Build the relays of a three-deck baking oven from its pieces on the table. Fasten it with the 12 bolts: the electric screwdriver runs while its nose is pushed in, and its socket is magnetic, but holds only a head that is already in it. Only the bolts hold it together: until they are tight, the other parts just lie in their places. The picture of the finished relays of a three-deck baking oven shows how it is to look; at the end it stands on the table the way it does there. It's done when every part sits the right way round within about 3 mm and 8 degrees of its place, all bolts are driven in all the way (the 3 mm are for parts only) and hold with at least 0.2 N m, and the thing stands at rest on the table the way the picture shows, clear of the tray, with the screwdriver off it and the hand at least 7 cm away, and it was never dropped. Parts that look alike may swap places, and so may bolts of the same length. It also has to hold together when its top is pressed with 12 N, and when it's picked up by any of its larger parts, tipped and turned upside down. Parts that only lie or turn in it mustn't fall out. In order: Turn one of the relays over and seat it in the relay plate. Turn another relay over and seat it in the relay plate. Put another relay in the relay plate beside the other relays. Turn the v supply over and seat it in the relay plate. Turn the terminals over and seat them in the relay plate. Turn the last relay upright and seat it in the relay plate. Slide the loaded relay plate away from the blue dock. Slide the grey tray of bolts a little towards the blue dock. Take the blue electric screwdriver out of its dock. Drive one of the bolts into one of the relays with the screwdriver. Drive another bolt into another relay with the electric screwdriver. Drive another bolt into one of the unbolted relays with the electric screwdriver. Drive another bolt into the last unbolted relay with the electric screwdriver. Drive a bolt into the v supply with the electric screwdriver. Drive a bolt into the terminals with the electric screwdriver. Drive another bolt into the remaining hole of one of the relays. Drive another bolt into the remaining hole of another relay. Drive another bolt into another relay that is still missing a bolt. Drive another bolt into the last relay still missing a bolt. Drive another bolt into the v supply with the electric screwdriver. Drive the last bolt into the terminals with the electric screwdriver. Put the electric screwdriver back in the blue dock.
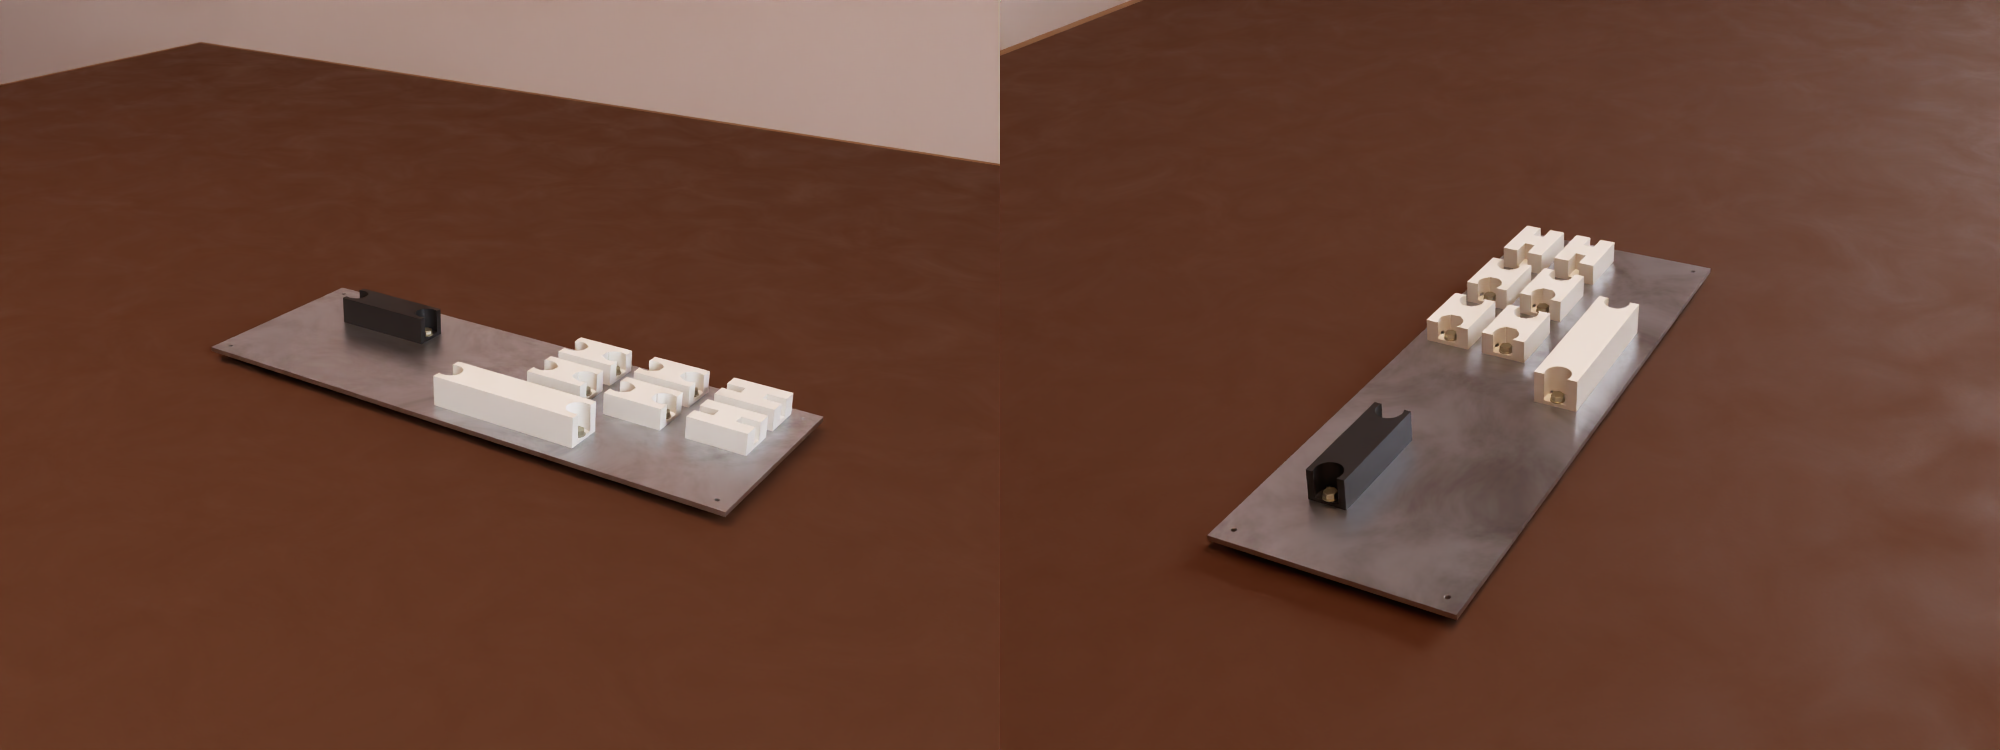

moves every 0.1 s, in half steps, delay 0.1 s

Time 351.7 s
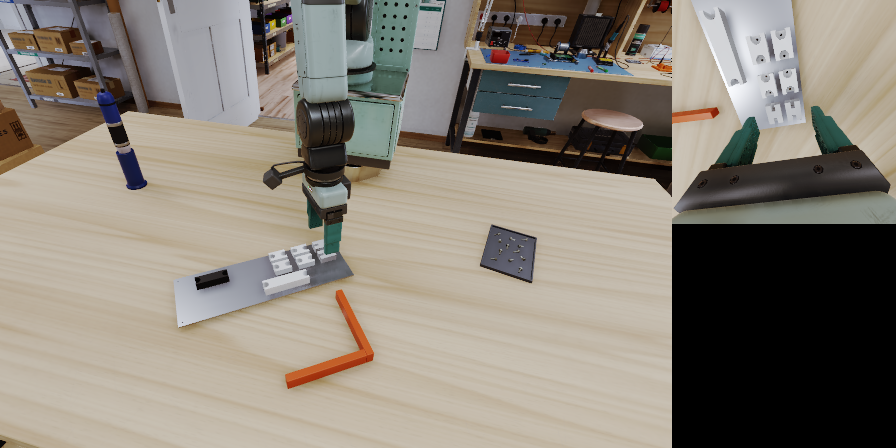C538 R498611380500600500460500592072e493474405

R502536501
R501530502
R500520500
R500516500
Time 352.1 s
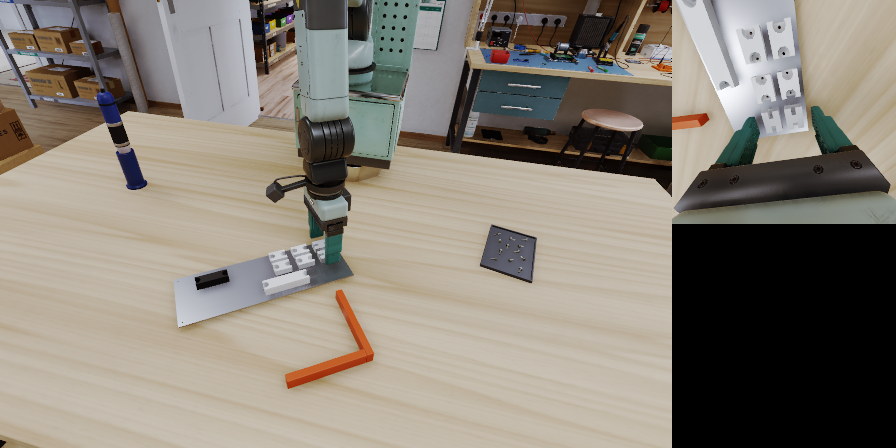C538 R498618381500600500460500592072e495479401

R499510498
hold
hold
R500498500500500500466
hold
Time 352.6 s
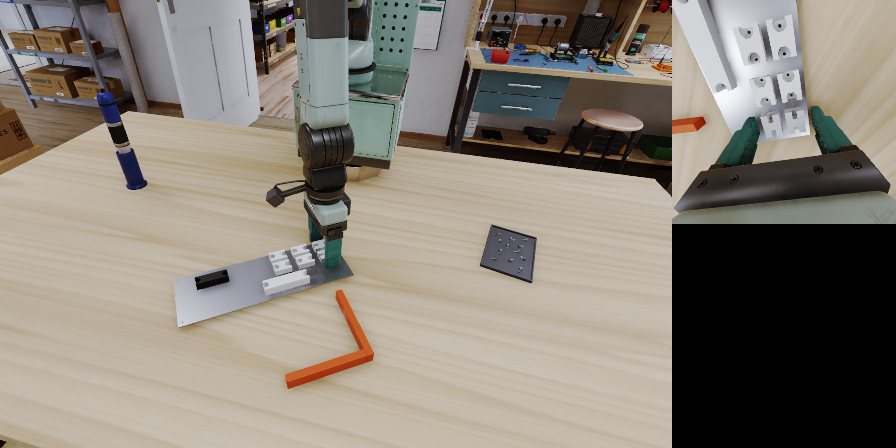C538 R498619380500600500460500592072e495481399

hold
hold
hold
hold
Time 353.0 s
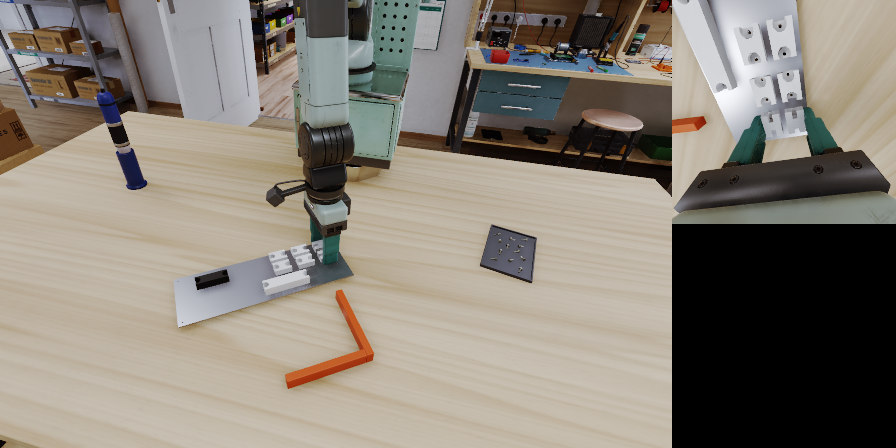C538 R498619380500600500460500592052e495481400

hold
hold
hold
hold
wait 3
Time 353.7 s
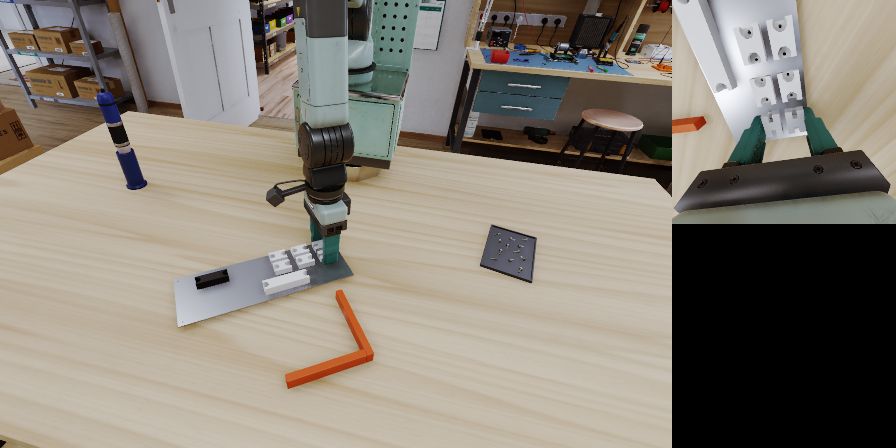C538 R498619380500600500460500592052e495481400

hold
hold
R492498494
R482496486
R468496473
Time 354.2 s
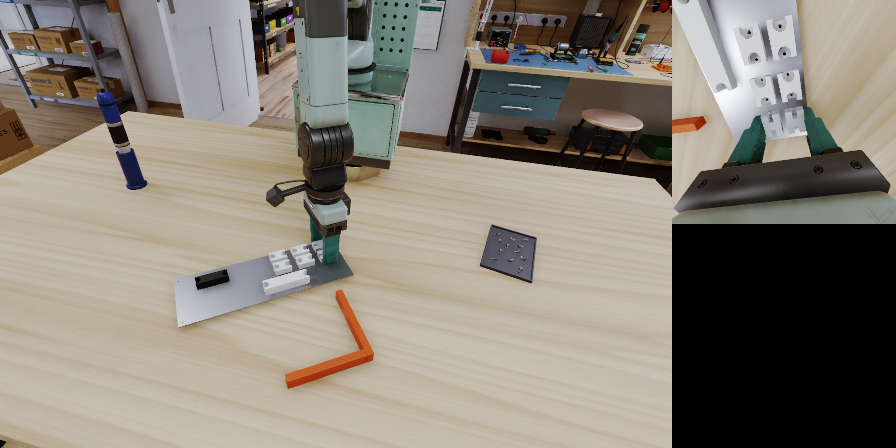C538 R498619380500600500460500592052e494481400

R456496460498502501500
R452496451
R454498444499504502500e471516500
R469498438
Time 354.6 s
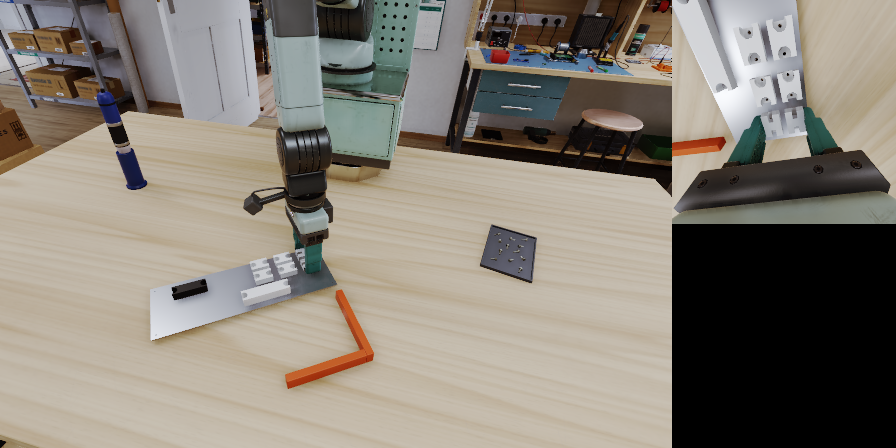C538 R489619372501600501461500592052e483484401

R490498432499502502500
R511498431499502502500
R525498437
R536498441497502503500
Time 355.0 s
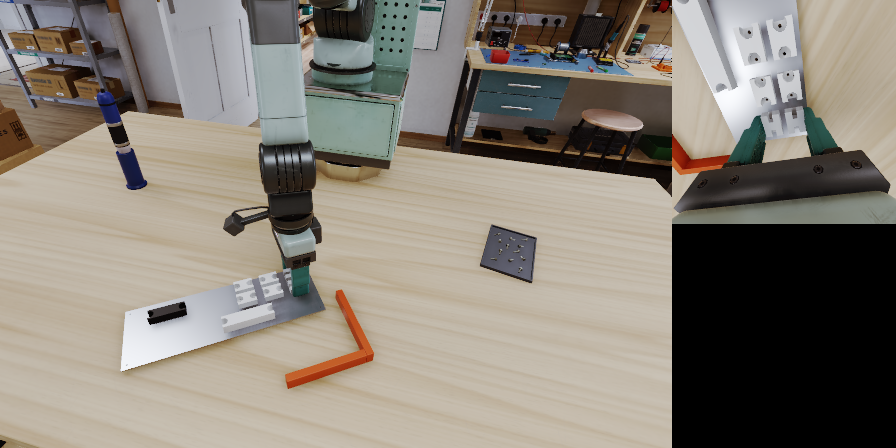C538 R487619358501600501463499593052e481490399

R536498443
R534498448499502502500
R531498452
R523496469
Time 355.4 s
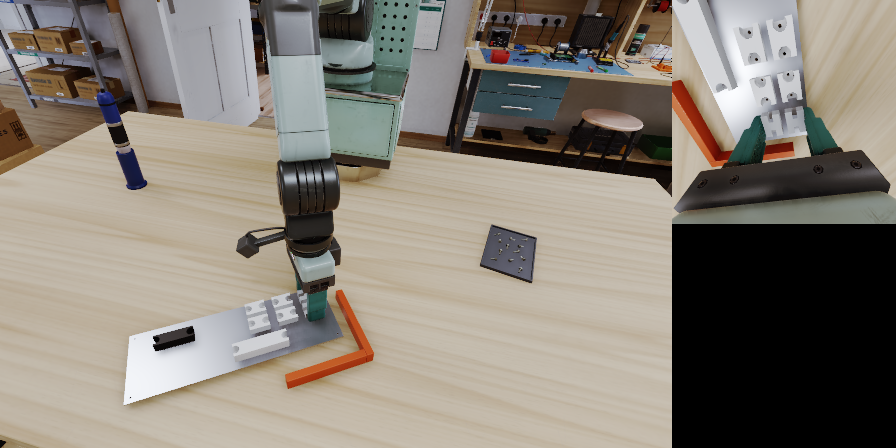C538 R494619346500600501464499593052e486495395

R508496485
hold
hold
hold
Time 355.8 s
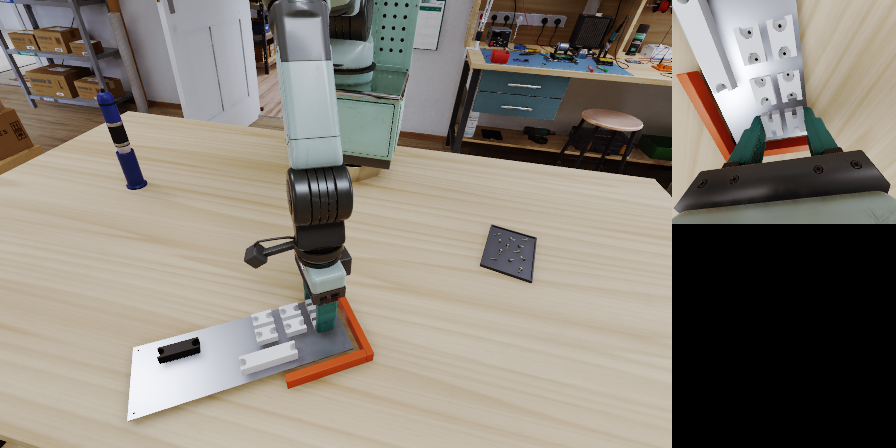C538 R497618342500600501465499594052e488497393

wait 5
R500498500497500503500
hold
hold
hold
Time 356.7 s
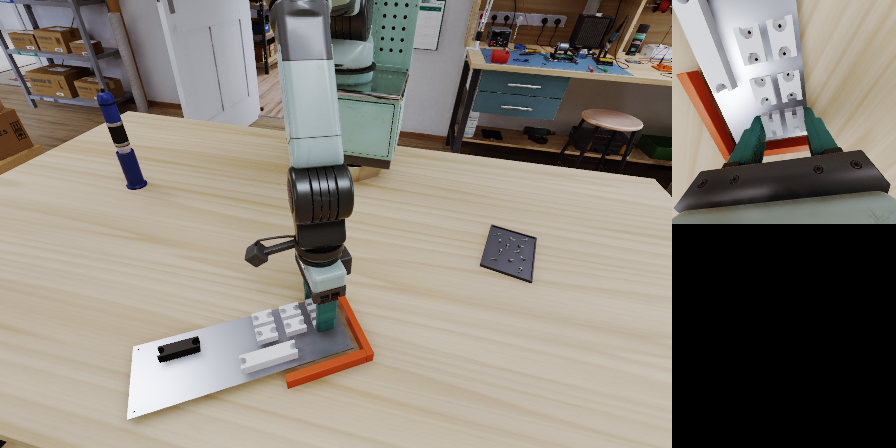C538 R497618342500600500465500594052e489497394

R499498498
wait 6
R501498498
R507500496
R509500494
R509500494
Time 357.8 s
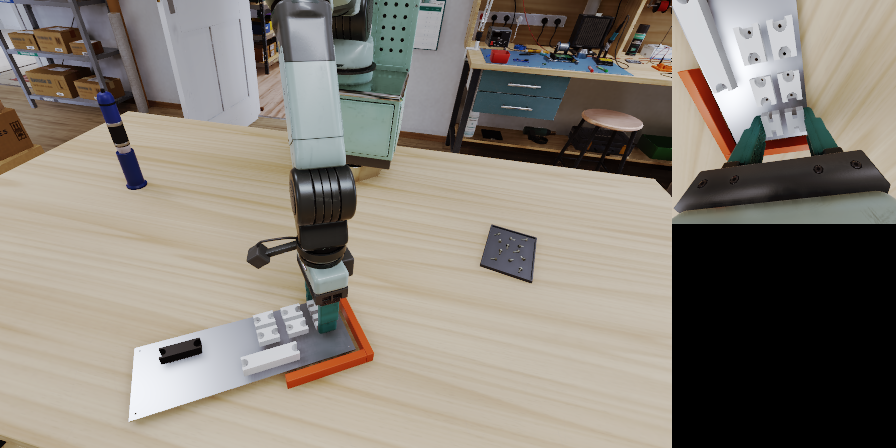C538 R498619341500600500465500594052e489497393

R507500494
R507500496
R507498496
R507498494
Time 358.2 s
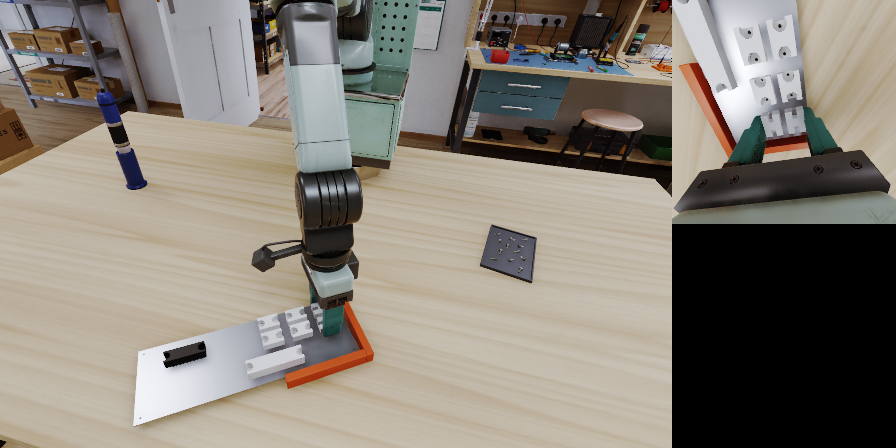C538 R500619340500600500465500594052e490498393

hold
R501498498
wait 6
R501498498500500500515
R501498498500500500510
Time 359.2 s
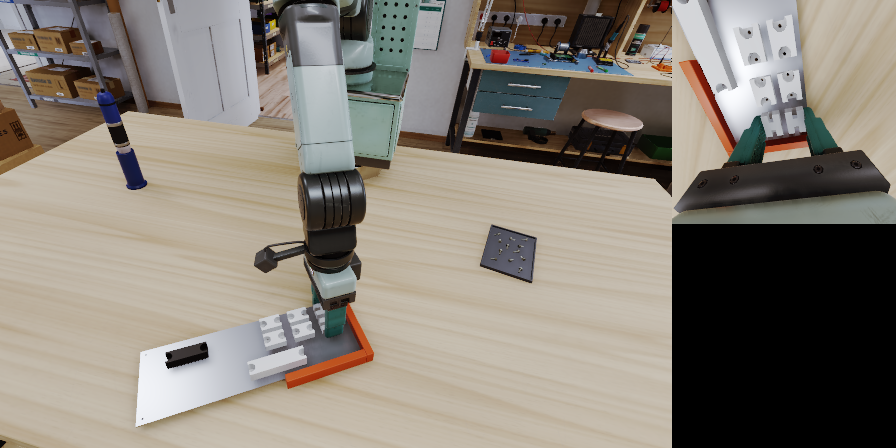C538 R501619340500600500465500594052e491499392

hold
hold
hold
hold
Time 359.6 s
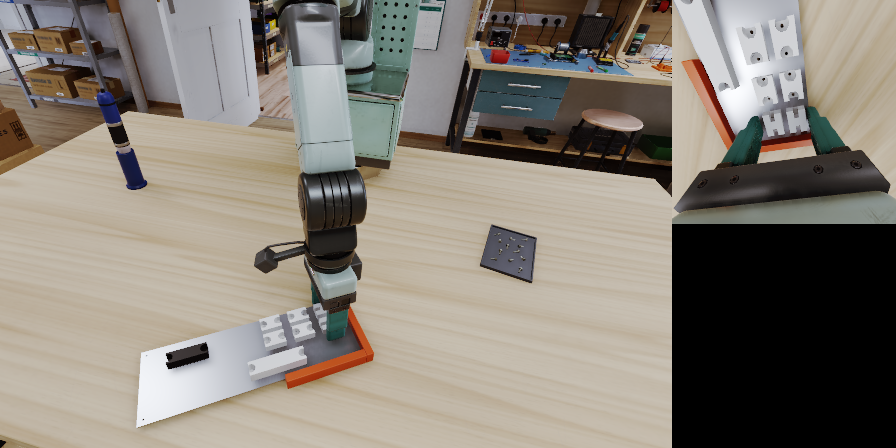C538 R501619340500600500465500594062e491499392

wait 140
R500480500
R502452499
R518440506500504500500
R537444515500508500504
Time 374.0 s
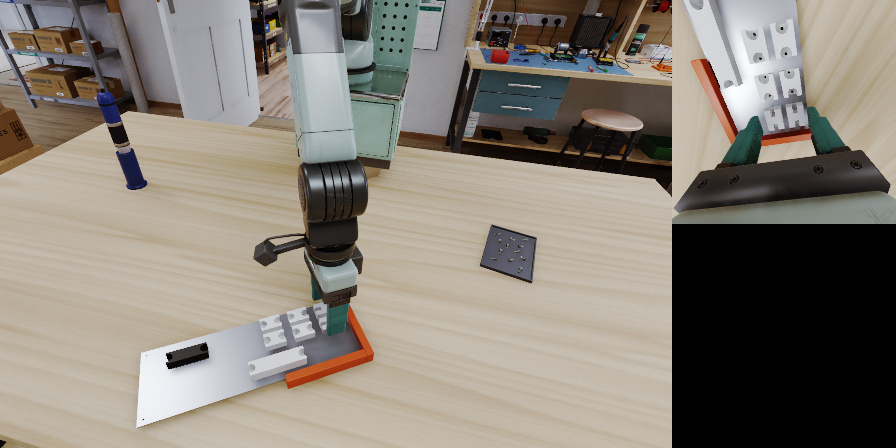C538 R501614340500600500465500594062e491495394

R564464522500514500500
R584490529500520500500
R601504535502522499500
R602506535502522499500
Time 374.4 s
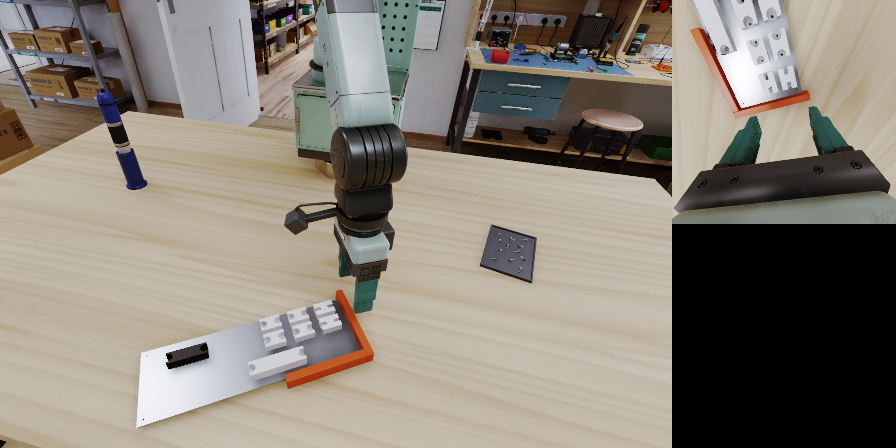C538 R514606344500600500475500597066e500486396

R600506533500522500500
R604506532500522500500
R598506534500522500500
R601506535500522500500
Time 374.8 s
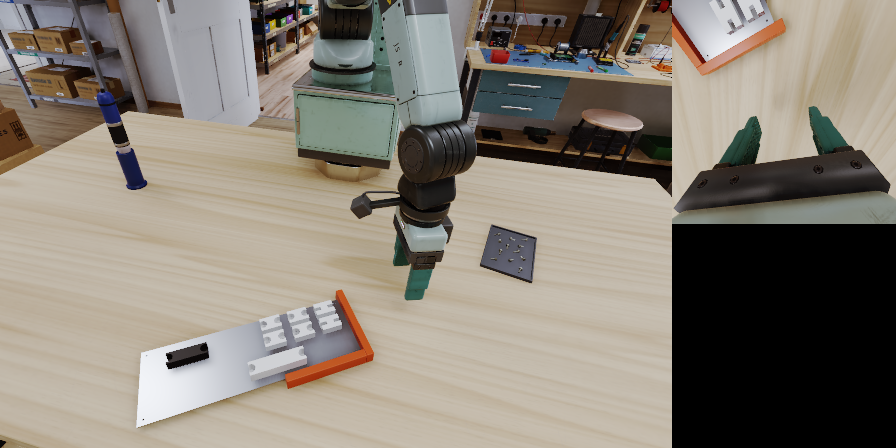C538 R536608352500600500491500600066e516484398

R598506532500520500500
R602506533500520500504
R601506535500522500500
R598506534500522500500
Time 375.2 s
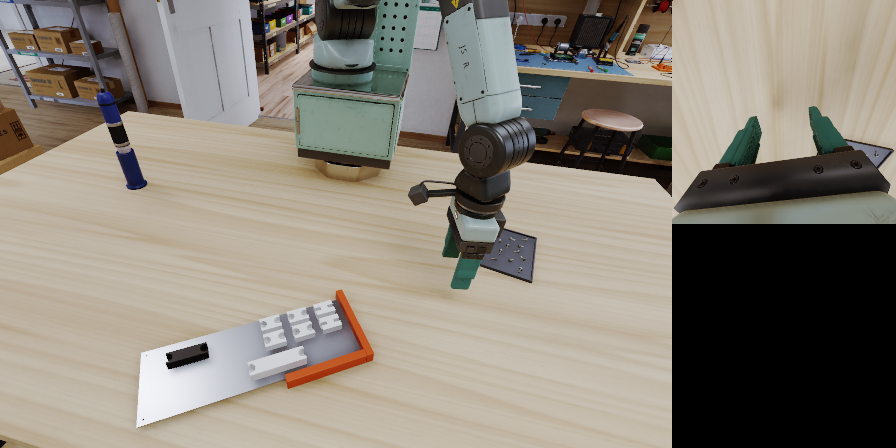C538 R559609359500600500508500600066e533485401

R600506533500522500500
R600506533500522500503e575516532
R599506531499522498500
R602506533499520498500
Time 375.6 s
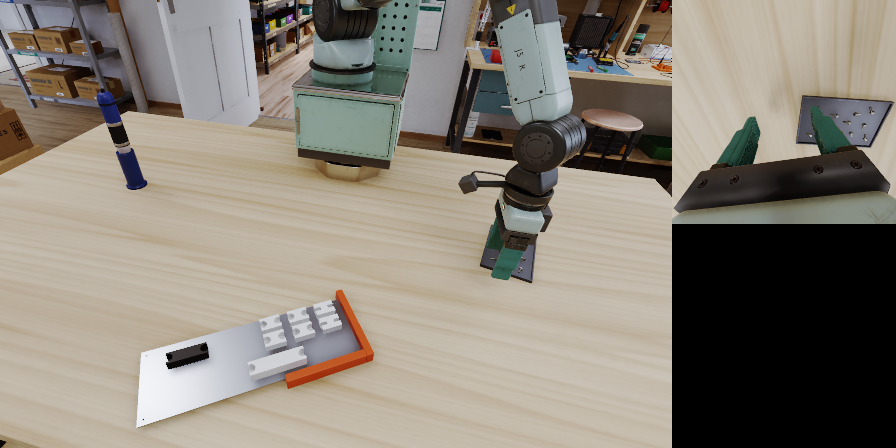C538 R580610367499600500525500597070e549488407

R602506535500520500500
R601508535500522500500
R584518529500518500500
R562528523500514500504
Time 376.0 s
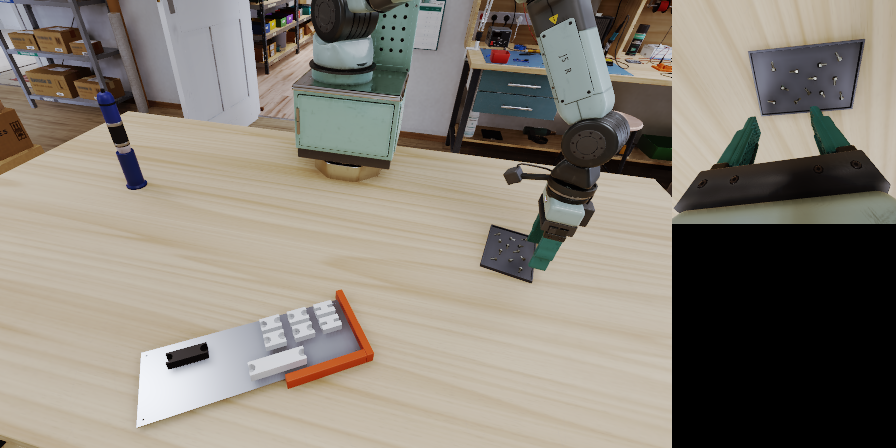C538 R602612374500600500540500592069e563493415

R532532512500508500500
R512530505
R501522502499500498497
R497516503
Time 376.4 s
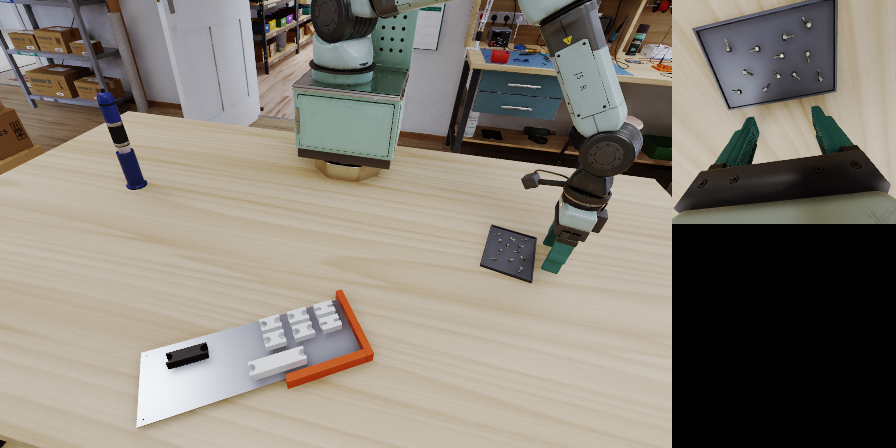C538 R611618378499600500546500589073e570501417

R494510502
R494508502
R493504504
R491502505
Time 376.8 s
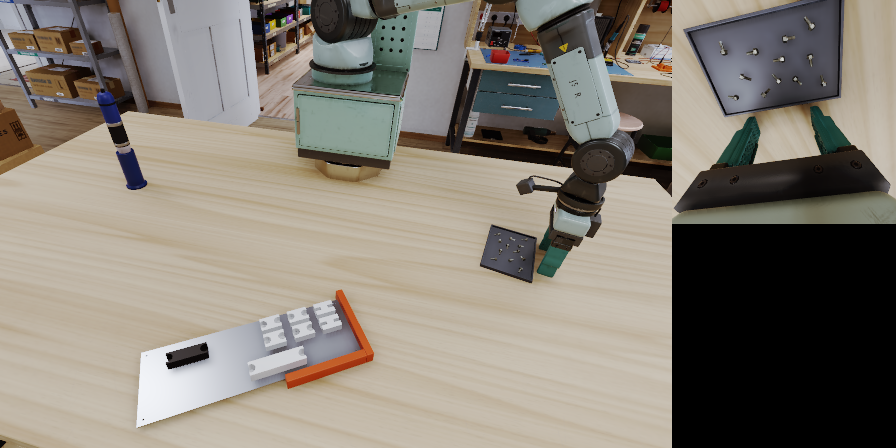C538 R610621378500600500546500589070e570502416

R489500505
R488500507
R482500509
R476502513
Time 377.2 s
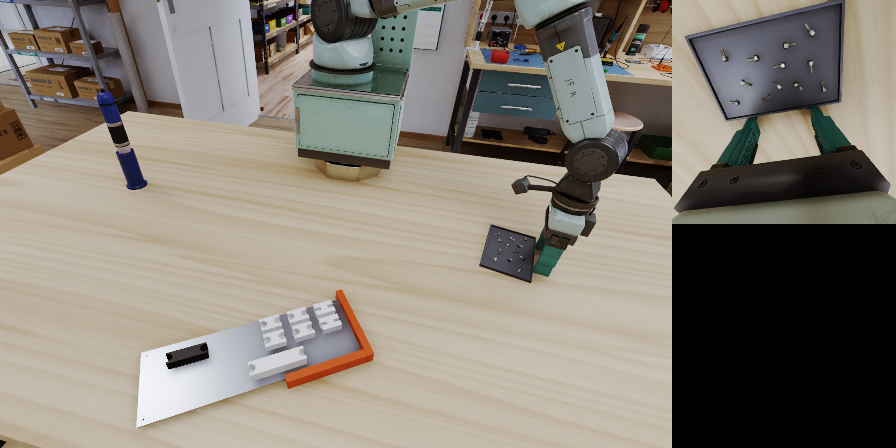C538 R608621379501600499546500589070e569500416

R473502514
R471504514
R469504515
R469504515
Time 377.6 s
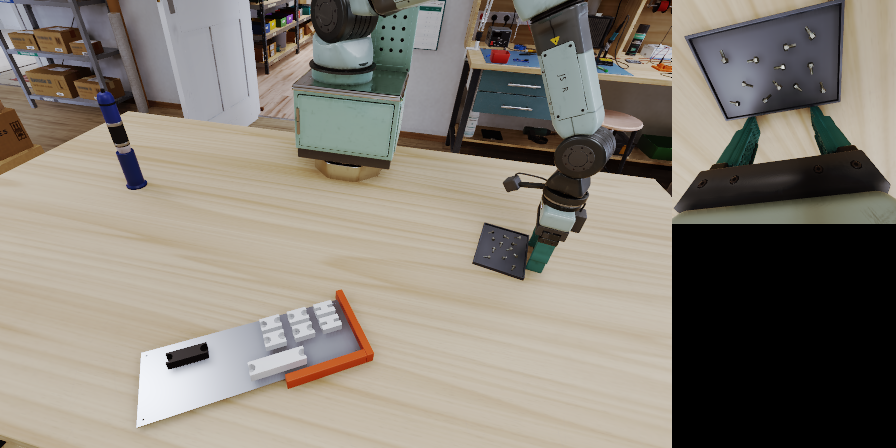C538 R606620381502600499546500589070e568497416

R471504514
R469504515
R467504517
R469504517
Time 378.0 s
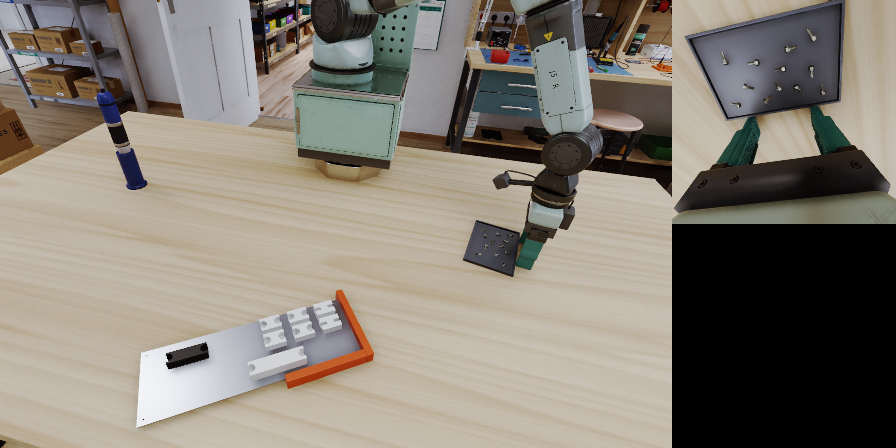C538 R601620383502600499546500589070e566495416

R471504514
R474504511
R483504507
R492502502
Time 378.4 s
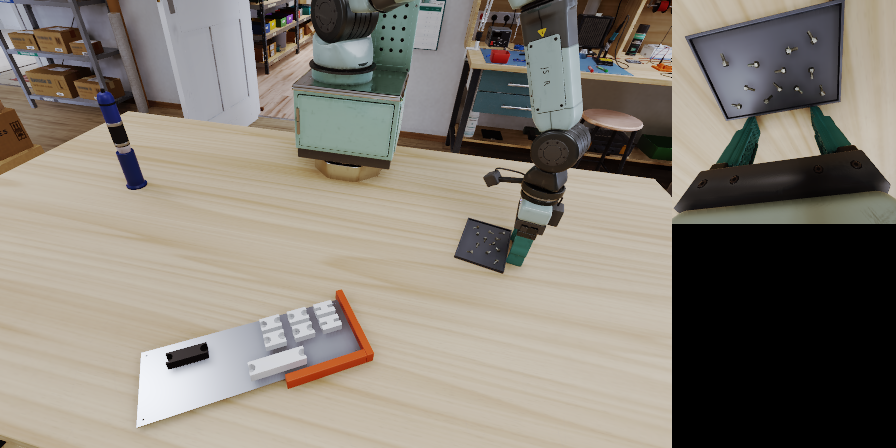C538 R597620385502600499546500589070e565493416

R496500501
hold
hold
hold
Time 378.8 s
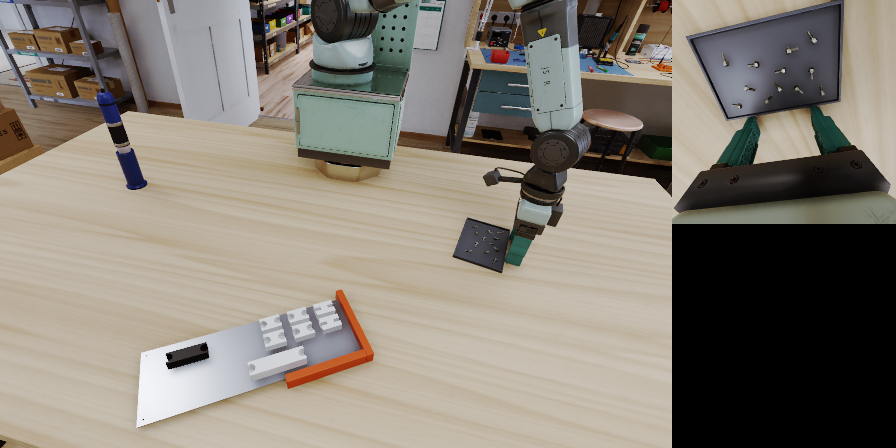C538 R597620385501600499546500589070e565493416

hold
hold
hold
hold
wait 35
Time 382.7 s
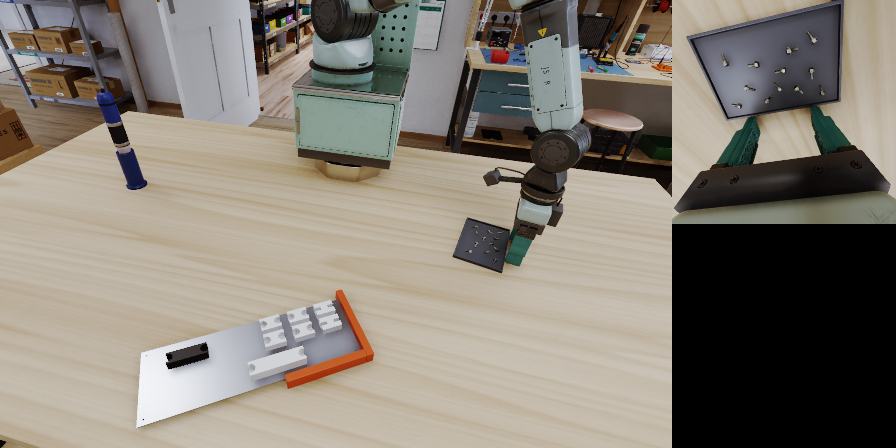C538 R597620385501600499546500589070e565493416

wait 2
R496484501
R496460499
R489440499
R480432501503502503503
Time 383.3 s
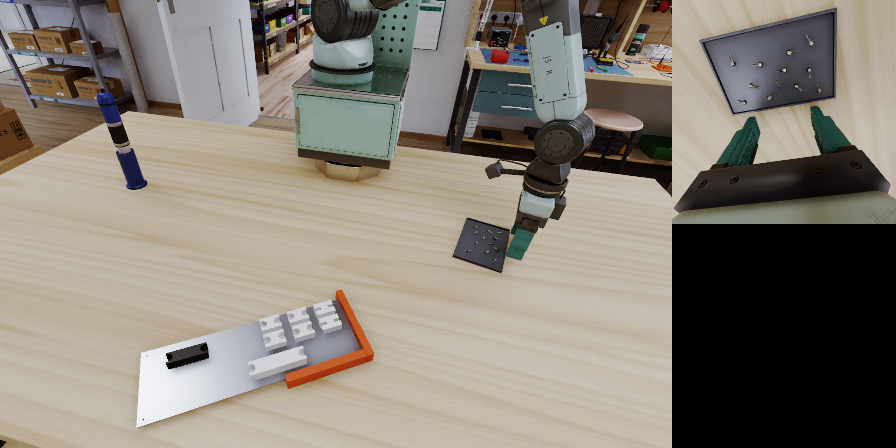C538 R596615385500600500546500589070e564489417

R451442501503506505500
R416466504505508509500
R398482505507510511496e467468499
R394486506507512511494
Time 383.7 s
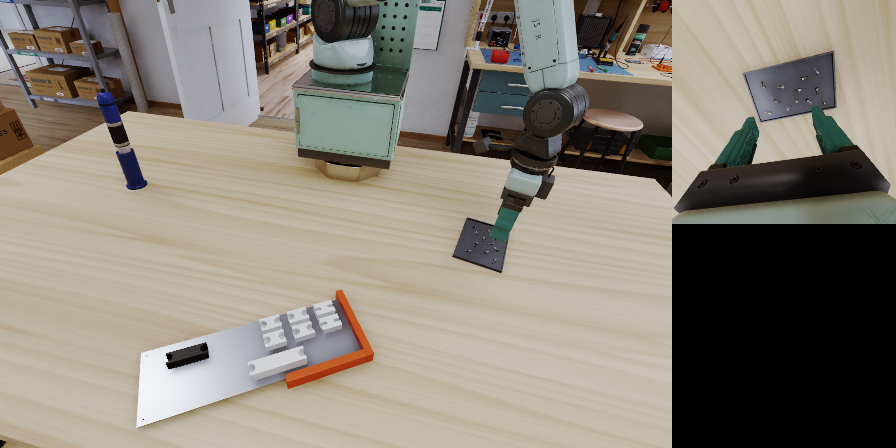C538 R582604386496600503550500586073e557478419

R394486506507512512500
R392486506507510512500
R389486505507510511500
R389486505507512511500
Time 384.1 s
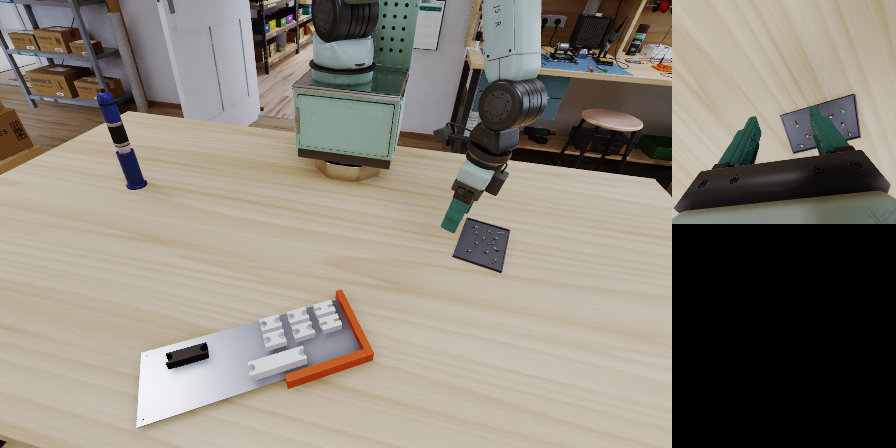C538 R559601387488599508557500582067e549472418

R392486506509512512500
R391486509509512512503
R392486508509512510500
R392486508509512510495
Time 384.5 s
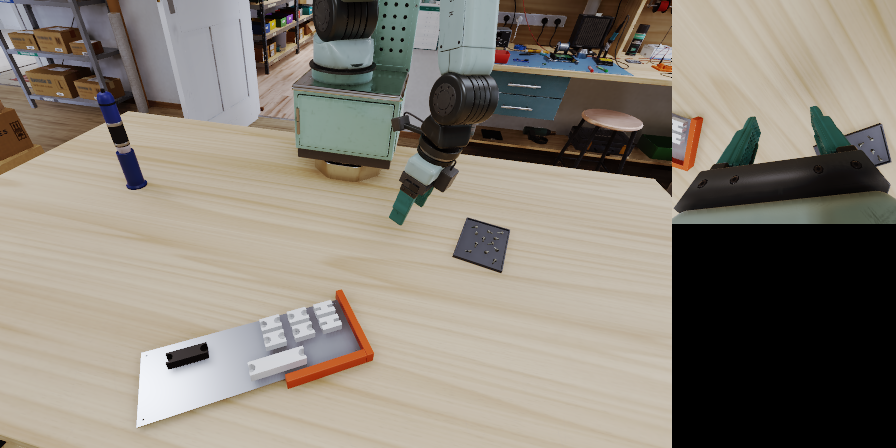C538 R538599388482597515564500577070e539469415

R395488511509510510500
R393488512509510510494
R390484515509512510500
R392484514509512510500
